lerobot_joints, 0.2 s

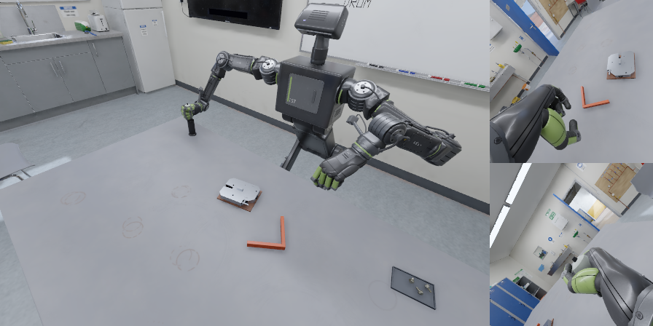R joints 54 93 -117 79 62 80 112, 347 -512 168, 50 86 11, 86 -51 11, 0, tips 35 61 104, 20 36 75, 6 36 74, -9 31 69, -20 31 65. L joints 55 69 -36 110 86 -77 0, 461 302 244, -1 -1 -100, -82 57 0, 12, tips 17 -28 107, 17 -67 108, 6 -43 74, -10 -40 66, -21 -39 59. Torso joints 382. Base. Camera 993 422 714, -60 -50 -63, -65 76 2
{"right_j1.pos": 54.5, "right_j2.pos": 92.9, "right_j3.pos": -117.1, "right_j4.pos": 79.1, "right_j5.pos": 62.2, "right_j6.pos": 79.6, "right_j7.pos": 111.8, "right_grip.pos": 0, "right_thumb_x.pos": 34.6, "right_thumb_y.pos": 60.9, "right_thumb_z.pos": 104.5, "right_index_x.pos": 19.7, "right_index_y.pos": 35.9, "right_index_z.pos": 74.9, "right_middle_x.pos": 5.5, "right_middle_y.pos": 35.8, "right_middle_z.pos": 74.5, "right_ring_x.pos": -9.0, "right_ring_y.pos": 31.3, "right_ring_z.pos": 69.4, "right_little_x.pos": -20.3, "right_little_y.pos": 30.5, "right_little_z.pos": 65.4, "left_j1.pos": 54.9, "left_j2.pos": 69.1, "left_j3.pos": -35.6, "left_j4.pos": 110.4, "left_j5.pos": 85.9, "left_j6.pos": -76.7, "left_j7.pos": 0.2, "left_grip.pos": 13, "left_thumb_x.pos": 16.9, "left_thumb_y.pos": -27.8, "left_thumb_z.pos": 106.7, "left_index_x.pos": 17.2, "left_index_y.pos": -66.7, "left_index_z.pos": 108.0, "left_middle_x.pos": 6.3, "left_middle_y.pos": -43.5, "left_middle_z.pos": 73.8, "left_ring_x.pos": -9.9, "left_ring_y.pos": -39.6, "left_ring_z.pos": 66.3, "left_little_x.pos": -20.8, "left_little_y.pos": -38.9, "left_little_z.pos": 59.4, "t1.pos": 382.1, "forward.pos": 0.0, "left.pos": 0.0, "turn_left.pos": 0.0}

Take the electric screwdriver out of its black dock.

{"right_j1.pos": 54.5, "right_j2.pos": 93.4, "right_j3.pos": -116.9, "right_j4.pos": 79.3, "right_j5.pos": 62.0, "right_j6.pos": 80.0, "right_j7.pos": 112.2, "right_grip.pos": 0, "right_thumb_x.pos": 33.8, "right_thumb_y.pos": 73.0, "right_thumb_z.pos": 97.5, "right_index_x.pos": 19.9, "right_index_y.pos": 42.4, "right_index_z.pos": 52.2, "right_middle_x.pos": 4.4, "right_middle_y.pos": 41.2, "right_middle_z.pos": 51.8, "right_ring_x.pos": -9.0, "right_ring_y.pos": 41.7, "right_ring_z.pos": 45.7, "right_little_x.pos": -22.3, "right_little_y.pos": 38.7, "right_little_z.pos": 44.4, "left_j1.pos": 53.2, "left_j2.pos": 71.0, "left_j3.pos": -35.1, "left_j4.pos": 110.3, "left_j5.pos": 86.5, "left_j6.pos": -75.2, "left_j7.pos": -0.5, "left_grip.pos": 10, "left_thumb_x.pos": 17.4, "left_thumb_y.pos": -30.3, "left_thumb_z.pos": 105.2, "left_index_x.pos": 17.7, "left_index_y.pos": -63.7, "left_index_z.pos": 106.5, "left_middle_x.pos": 6.3, "left_middle_y.pos": -43.5, "left_middle_z.pos": 73.9, "left_ring_x.pos": -9.9, "left_ring_y.pos": -40.2, "left_ring_z.pos": 65.4, "left_little_x.pos": -20.7, "left_little_y.pos": -38.9, "left_little_z.pos": 59.4, "t1.pos": 382.1, "forward.pos": 0.0, "left.pos": -0.2, "turn_left.pos": 0.0}
